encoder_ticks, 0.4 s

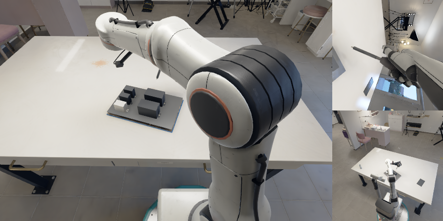R joints -35 13 92 -96 102 7, 593 89 219, -12 -81 -58, 99 -16 3, 0, tips 93 135 113, 30 46 98, 8 45 82, -17 46 77, -41 59 63. Torso joints 290. Base. Head 0 50. Camera 18 157 592, 64 0 -77, 0 -100 0
1645,2198,3095,958,3209,2128,0,93,135,113,30,46,98,8,45,82,-17,46,77,-41,59,63,290,0,0,2048,2048,2618

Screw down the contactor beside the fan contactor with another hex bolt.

1540,2334,2937,848,3350,1991,0,91,136,114,30,46,93,8,49,81,-17,48,74,-41,59,64,290,0,0,2048,2049,2618
